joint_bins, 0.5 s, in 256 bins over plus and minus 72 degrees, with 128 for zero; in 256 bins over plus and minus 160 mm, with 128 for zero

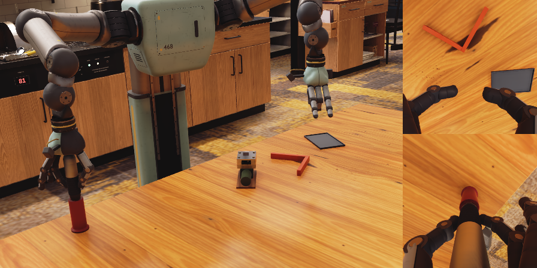R joints 114 62 -132 73 -73 17 -128, 526 -560 136, -1 1 -100, -68 -74 0, 25, tips 0 -23 144, 23 78 145, 0 20 146, -23 77 145. L joints 119 39 -128 101 -67 18 120, 542 258 175, -1 -1 -100, -88 47 0, 32, tips 0 26 129, 23 -102 129, 0 -24 131, -23 -103 129. Torso joints 704. Base. Camera 1766 -872 660, -82 47 -32, 51 86 -6

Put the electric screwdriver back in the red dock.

128 128 128 128 128 128 128 53 128 105 138 128 128 128 128 161 146 128 128 128 128 128 128 128 128 128 128 65 128 128 128 128 128 128 128 128 128 128 128 128 128 128 128 128
